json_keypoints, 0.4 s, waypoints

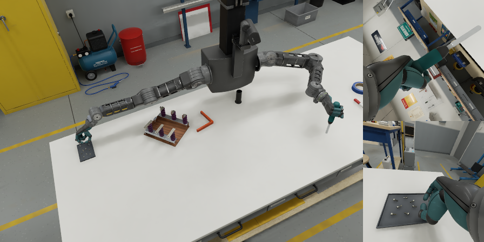R 97 -1032 31, 38 -11 -92, -30 -95 -1, 3, tips 17 34 106, 18 60 108, 7 44 74, -10 40 66. L 604 417 232, 70 71 -6, -71 71 4, 0, tips 36 -62 103, 20 -35 71, 6 -34 71, -9 -31 66. Base. Camera 1385 -666 1340, -68 15 -71, 29 95 -8
{"right": {"points": [52.2, -1019.0, 140.9, 100.6, -1021.6, 30.6, 93.8, -1043.3, 30.4], "thumb": [17.2, 34.1, 106.2], "index": [18.1, 59.9, 107.8], "middle": [6.6, 43.7, 73.6], "ring": [-9.8, 40.1, 66.0]}, "left": {"points": [519.3, 331.7, 238.9, 596.6, 423.8, 232.6, 610.8, 409.7, 231.8], "thumb": [35.8, -61.6, 103.4], "index": [19.7, -34.8, 71.4], "middle": [5.9, -34.3, 70.9], "ring": [-9.1, -30.8, 66.0]}, "base": [0.0, 0.0, 0.000]}

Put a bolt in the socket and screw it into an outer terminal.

{"right": {"points": [53.0, -1018.6, 140.9, 101.2, -1021.1, 30.4, 94.3, -1043.1, 30.3], "thumb": [17.8, 33.8, 105.8], "index": [17.9, 60.1, 107.8], "middle": [6.6, 43.7, 73.7], "ring": [-9.8, 40.2, 66.5]}, "left": {"points": [519.5, 332.0, 240.2, 596.9, 424.0, 233.3, 611.0, 409.8, 232.5], "thumb": [34.6, -64.5, 102.1], "index": [21.4, -44.8, 58.4], "middle": [6.3, -44.3, 55.9], "ring": [-9.9, -40.7, 51.3]}}
